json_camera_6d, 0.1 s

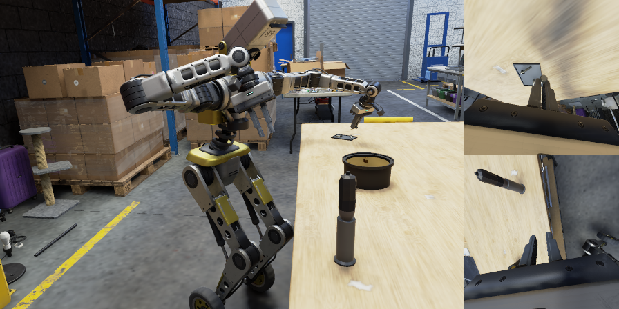R 92 -64 939, 37 93 -2, -89 36 27, 19. L 605 -144 1716, -19 74 65, -86 19 -46, 5. Base. Camera 467, -6 -96 -28
{"right": {"position": [0.092, -0.064, 0.939], "rotation": [-0.259, 0.079, -0.963, -0.894, 0.358, 0.270], "gripper": 0.019}, "left": {"position": [0.605, -0.144, 1.716], "rotation": [0.468, 0.649, -0.600, -0.864, 0.193, -0.465], "gripper": 0.005}, "base": [0.000, 0.000, 0.000]}

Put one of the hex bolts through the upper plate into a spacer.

{"right": {"position": [0.092, -0.064, 0.939], "rotation": [-0.259, 0.080, -0.963, -0.894, 0.358, 0.270], "gripper": 0.019}, "left": {"position": [0.609, -0.134, 1.662], "rotation": [0.441, 0.573, -0.691, -0.889, 0.174, -0.422], "gripper": 0.005}, "base": [0.000, 0.000, 0.000]}
